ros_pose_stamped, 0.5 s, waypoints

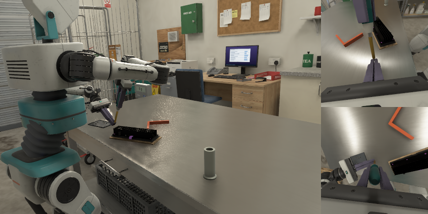R 448 30 160, 0 41 -91, -45 -82 -37, 30. L 450 98 36, -1 -73 -68, -100 0 1, 2. Base. Camera -490 -983 472, 77 59 -25, 59 -80 -6
right_pose: {position: {x: 0.4481, y: 0.0300, z: 0.1602}, orientation: {x: -0.952, y: 0.224, z: 0.048, w: 0.203}}
right_gripper: {position: 0.0303}
left_pose: {position: {x: 0.4498, y: 0.0978, z: 0.0364}, orientation: {x: 0.649, y: -0.648, z: 0.281, w: 0.285}}
left_gripper: {position: 0.0018}
base: {forward: 0.0000, left: 0.0000, turn_left: 0.000}

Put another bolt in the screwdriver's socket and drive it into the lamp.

right_pose: {position: {x: 0.4484, y: 0.0309, z: 0.1589}, orientation: {x: -0.973, y: 0.097, z: 0.021, w: 0.207}}
right_gripper: {position: 0.0000}
left_pose: {position: {x: 0.4500, y: 0.0968, z: 0.0382}, orientation: {x: 0.647, y: -0.647, z: 0.284, w: 0.287}}
left_gripper: {position: 0.0000}
